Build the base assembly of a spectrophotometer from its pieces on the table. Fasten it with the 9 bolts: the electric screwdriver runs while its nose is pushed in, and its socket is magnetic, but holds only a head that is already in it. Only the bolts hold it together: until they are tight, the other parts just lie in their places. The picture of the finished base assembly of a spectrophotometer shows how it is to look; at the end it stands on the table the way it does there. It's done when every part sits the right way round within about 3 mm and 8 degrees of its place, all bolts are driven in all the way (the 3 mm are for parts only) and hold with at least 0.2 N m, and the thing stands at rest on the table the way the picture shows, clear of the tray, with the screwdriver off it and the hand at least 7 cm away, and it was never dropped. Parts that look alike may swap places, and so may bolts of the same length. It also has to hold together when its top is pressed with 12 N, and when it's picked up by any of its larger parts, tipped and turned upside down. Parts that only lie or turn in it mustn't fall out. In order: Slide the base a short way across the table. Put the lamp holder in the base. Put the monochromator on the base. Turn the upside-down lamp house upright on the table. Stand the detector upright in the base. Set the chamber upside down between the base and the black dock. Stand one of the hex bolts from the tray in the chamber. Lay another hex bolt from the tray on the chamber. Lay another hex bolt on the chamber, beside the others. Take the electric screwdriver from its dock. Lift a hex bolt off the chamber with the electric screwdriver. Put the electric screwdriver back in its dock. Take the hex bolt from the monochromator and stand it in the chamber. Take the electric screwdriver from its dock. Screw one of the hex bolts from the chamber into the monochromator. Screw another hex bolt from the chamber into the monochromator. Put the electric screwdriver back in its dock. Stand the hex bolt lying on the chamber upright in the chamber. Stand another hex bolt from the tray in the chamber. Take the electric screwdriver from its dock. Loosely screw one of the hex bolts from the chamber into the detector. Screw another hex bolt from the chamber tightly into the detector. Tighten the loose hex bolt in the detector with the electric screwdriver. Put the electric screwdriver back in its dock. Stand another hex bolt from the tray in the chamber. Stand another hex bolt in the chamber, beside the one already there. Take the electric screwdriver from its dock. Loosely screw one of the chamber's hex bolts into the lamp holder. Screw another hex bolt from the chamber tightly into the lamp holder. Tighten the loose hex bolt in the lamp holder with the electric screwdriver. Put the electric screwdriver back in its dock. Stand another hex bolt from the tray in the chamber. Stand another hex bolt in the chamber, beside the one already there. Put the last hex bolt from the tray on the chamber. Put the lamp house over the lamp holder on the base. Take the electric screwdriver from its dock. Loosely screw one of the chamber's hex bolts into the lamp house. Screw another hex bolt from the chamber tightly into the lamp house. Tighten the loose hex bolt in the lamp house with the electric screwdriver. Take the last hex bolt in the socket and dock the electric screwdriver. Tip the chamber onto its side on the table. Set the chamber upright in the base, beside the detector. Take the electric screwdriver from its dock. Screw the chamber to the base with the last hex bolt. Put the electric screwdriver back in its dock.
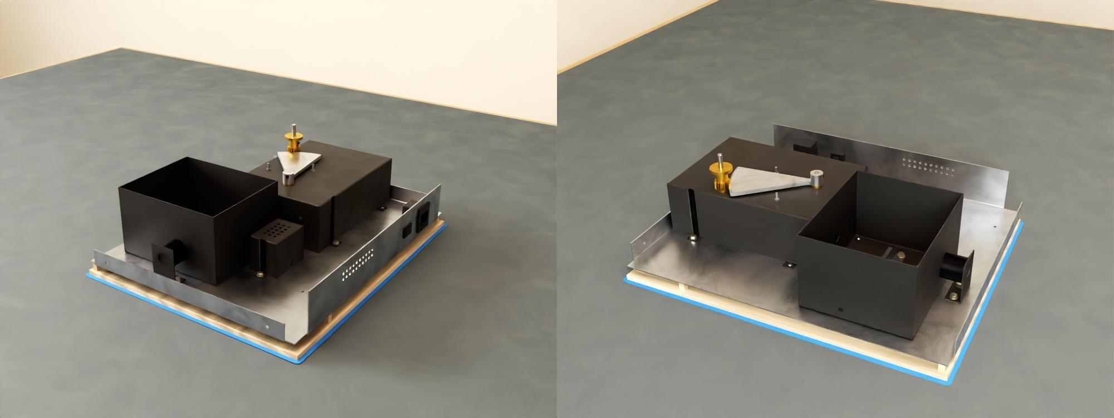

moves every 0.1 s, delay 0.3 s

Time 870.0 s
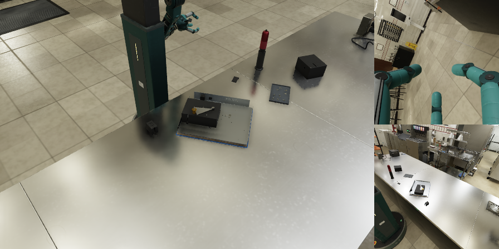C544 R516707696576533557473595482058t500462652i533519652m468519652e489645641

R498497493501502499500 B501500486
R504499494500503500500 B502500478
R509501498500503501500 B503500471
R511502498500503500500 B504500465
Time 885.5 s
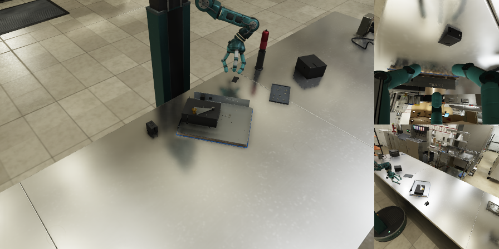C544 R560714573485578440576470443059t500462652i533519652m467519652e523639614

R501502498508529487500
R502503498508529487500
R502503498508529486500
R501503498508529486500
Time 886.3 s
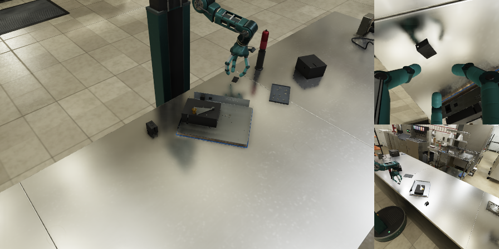C544 R562717573484596476490475404059t500462652i533519652m467519652e520639609

R501502499504518492500
R500501500503512495500
hold
hold
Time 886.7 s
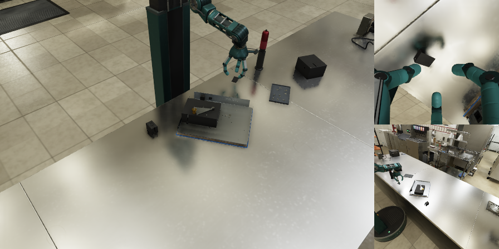C544 R563718573493599489454487412059t500462652i533519652m467519652e516640610

hold
hold
hold
hold
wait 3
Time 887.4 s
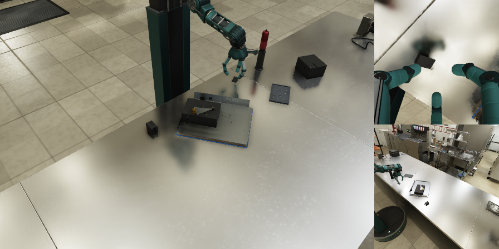C544 R563718573495599491450489414059t500462652i533519652m467519652e515640610

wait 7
R500505500
R500512500500501500500
R500514499
R499512500500501500500
R499509500
R500507500500501499500
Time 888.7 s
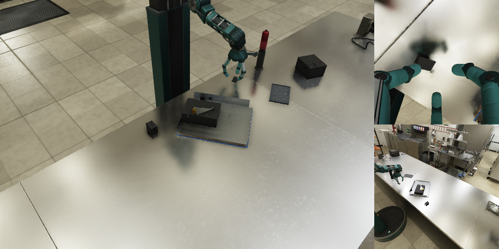C544 R563722573495599491449489414059t500462652i533519652m467519652e516640609

R500505500
R500504500
R500503500
hold
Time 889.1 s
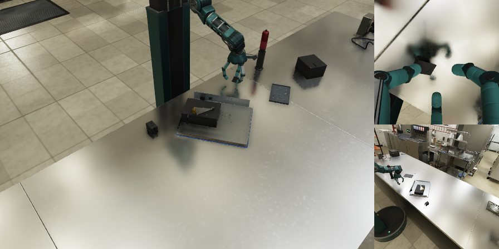C544 R562726573495599491448490415059t500462652i533519652m467519652e516640609

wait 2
Rt500501500
hold
R500501502
R501501503
R502501504
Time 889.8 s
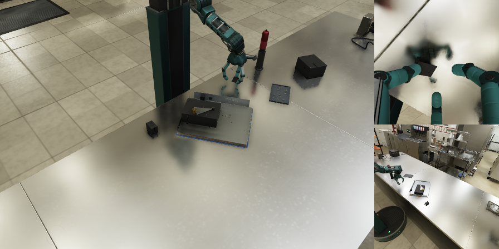C544 R562726573496600491448490415059t500461652i533519652m467519652e517640608

R502501504t500499501
R502501504
R502502504t500499501
R502502503
